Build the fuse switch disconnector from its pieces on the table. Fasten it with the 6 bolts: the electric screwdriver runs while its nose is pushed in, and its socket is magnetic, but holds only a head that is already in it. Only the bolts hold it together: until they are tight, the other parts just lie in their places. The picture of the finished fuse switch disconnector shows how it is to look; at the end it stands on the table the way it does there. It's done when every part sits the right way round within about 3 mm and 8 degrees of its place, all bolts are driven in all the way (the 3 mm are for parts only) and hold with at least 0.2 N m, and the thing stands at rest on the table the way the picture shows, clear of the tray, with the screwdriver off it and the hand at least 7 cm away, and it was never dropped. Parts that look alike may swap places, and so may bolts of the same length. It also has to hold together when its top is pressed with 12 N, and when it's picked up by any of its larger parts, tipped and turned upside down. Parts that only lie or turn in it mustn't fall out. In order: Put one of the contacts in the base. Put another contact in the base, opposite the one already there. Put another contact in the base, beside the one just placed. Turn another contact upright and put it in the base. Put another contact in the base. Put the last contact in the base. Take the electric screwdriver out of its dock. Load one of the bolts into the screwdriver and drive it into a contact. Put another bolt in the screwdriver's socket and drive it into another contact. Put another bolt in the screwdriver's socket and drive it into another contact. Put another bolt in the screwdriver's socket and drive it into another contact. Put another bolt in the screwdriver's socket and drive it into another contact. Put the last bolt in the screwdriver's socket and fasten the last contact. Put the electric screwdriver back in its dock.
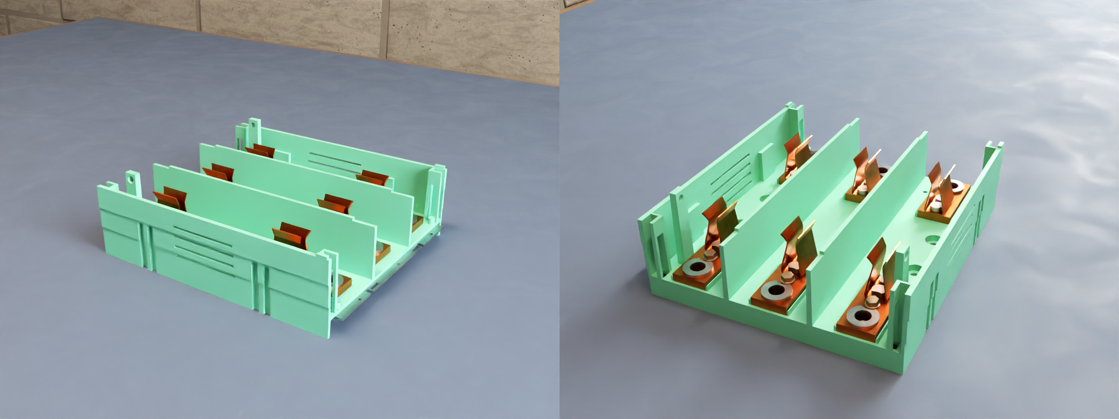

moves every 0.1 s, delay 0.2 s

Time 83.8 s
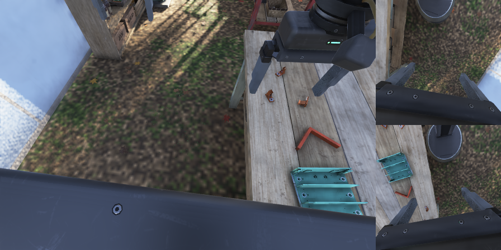C560 R550560305500600500400500506110e611492296 L465559364500600500400500506110e422489320 E507560

R511500493500503500500 L519500503500504500500 B517500499
R507501499500502500500 L512501504 B527500499
R503502503 L505503506500501500500 B536500499
B545500499
L500502503 B553500499
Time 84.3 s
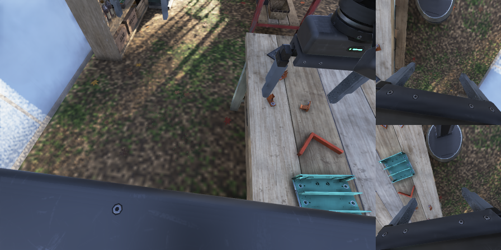C560 R554560302500600500401500512110e615493293 L473558366500600500401500512110e430489321 E507560

L501500501 B560500499
B565500499
B568500499
B572500499
R500500501 B572500499
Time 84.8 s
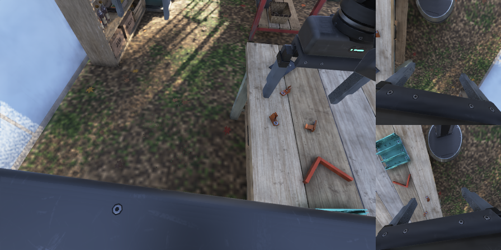C560 R555560302500600500401500512110e616493294 L474558366500600500401500512110e431489322 E507560

B573500499
B571500498
L501500500 B566500499
B562500499
B555500499
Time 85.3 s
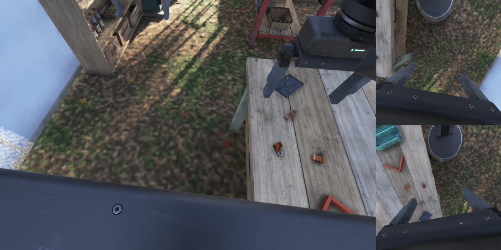C560 R555560302500600500401500512110e616492293 L474558366500600500401500512110e431489321 E507560

B548500499
B539500499
B530500500
R499499497 L498498497 B521500500
R499499498 L498499497 B510500500
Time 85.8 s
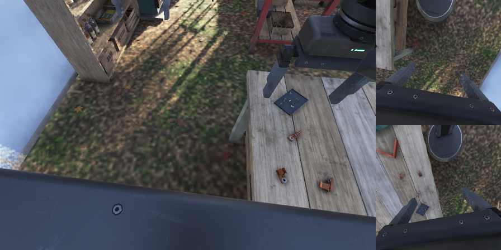C560 R555560302500600500401500512110e616492292 L474559366500600500401500512110e431489321 E507560

L499499497 B503500498
R501499496500501500500 L503498497500501500500 B499500493
R504499495500502500500 L508498499 B499500487
R508500495500503500500 L514500502500502500500 B499500480
R511501495500503501500 L517501504500503500500 B500500473
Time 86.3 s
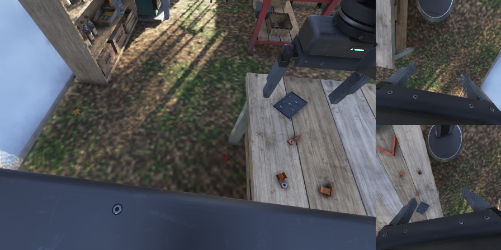C560 R555560302500600500401500512110e616493294 L474558366500600500401500512110e431489322 E507560

R510501494500503501500e510499490 L518500503500504500500 B500500467
R509500493500503500500 L517499502500503500500 B500500461
R509499492500503500500 L516499500501503500500 B500500455
R509499492500503500500 L516499501501503500500 B500500449
R509500494500503500500 L516500501500503500500 B500500444
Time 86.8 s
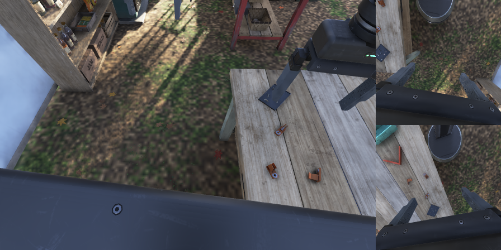C560 R558561299499600500401500517110e620492289 L481558367500600500401500517110e438489322 E507560

R508500494500503500500 L516500502500503500500 B500500439
R508500494500503500500 L515500501500503500500 B500500434
R507499493500503500500 L514500501500503500500 B500500430
R506500493 L513500499500503500500 B500500426
R505500494500502500500 L511500500 B500500422
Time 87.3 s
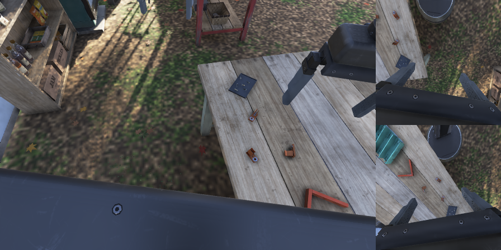C560 R563560296499600500402499522110e623493289 L489558368500600500402500522110e443490321 E507560

R505500495500502500500 L510499500500502500500 B500500418
R505499496500502500500 L510499500500502500500e512498496 B500500416
R505500496 L509499499 B500500416
R503500496500501500500 L506500500501501500500 B500500412
R502500496 L504499500 B500500412
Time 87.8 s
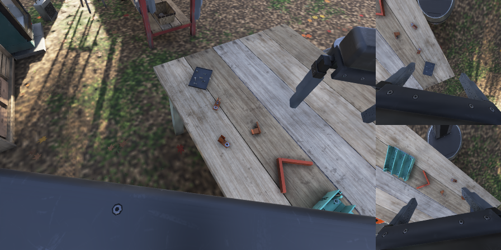C560 R565560294499600500403499525110e627494284 L494558369500600500403500525110e452490322 E507560

R501499497500501500500 L504500500500501500500 B500500409
R501499498500501500500 B500500411
L502500499 B500500410
B500500411
B500500411
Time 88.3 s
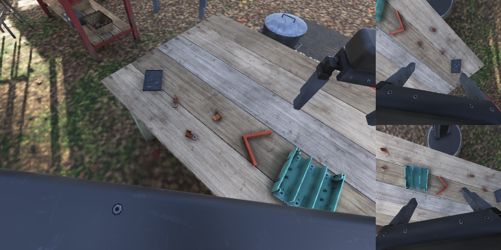C560 R566560293499600500404499527110e626494286 L496558369500600500404500527110e452490320 E507560

R499500500 L497499499 B500500415
R497500501 L495500500 B500500416
R497500502500499499500 L494500500500499500500 B500500418
R497500502 L494500500 B500500422
R496500503500498500500 L493500499500498500500 B500500426
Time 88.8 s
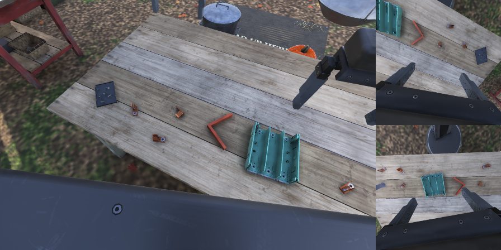C560 R566560293499600500404499527110e626494286 L495558369500600500404500527110e452490320 E507560

R495500504 L491499499 B500500430
R494499504500498500500 L489499499500498500500 B500500433
R494499504500498500500 L489499499500498500500 B500500438
R494500504500498500500 L488500499500498500500 B500500444
R493500505500498500500 L486500499501498500500 B500500449
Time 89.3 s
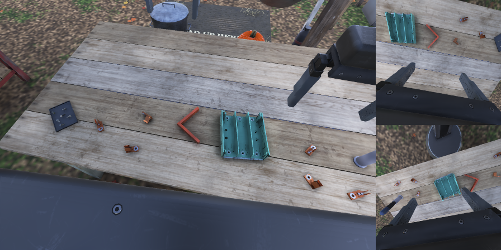C560 R564560295500600500403500524110e625494288 L491558369500600500403500524110e449490321 E507560

R492500506500497500500 L485500499500497500500 B500500454
R492500506500497500500 L485500498500497500500 B500500460
R492500506500497500500 L485500498500497500500 B500500467
R492500506501497500500 L484500498500497500500 B500500473
R491499506501497500500 L483500498500497499500 B500500479
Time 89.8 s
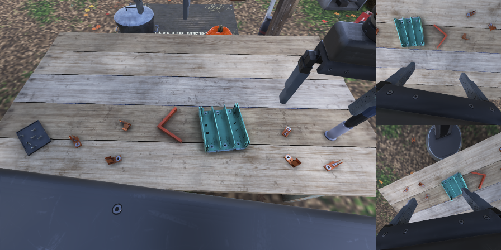C560 R561560297499600499402499520110e622493289 L485558368500600500402500520110e443490321 E507560

R490499507500497500500 L482500498500497499500 B500500485
R490499507500497500500 L482500498500497500500 B500500492
R489500507500496499500 L482500497500496500500
R491500506 L484500497500497500500
R493500504500498500500 L488499498500498500500
